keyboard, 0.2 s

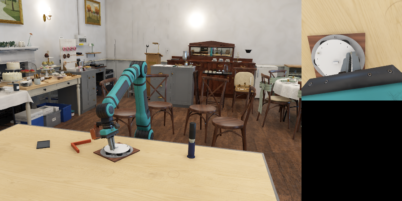R -212 617 1416, 19 98 -10, -49 0 -87, 6. Base. Camera 671, 0 23 97, 100 -2 0

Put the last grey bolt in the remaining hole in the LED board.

> f1 x6
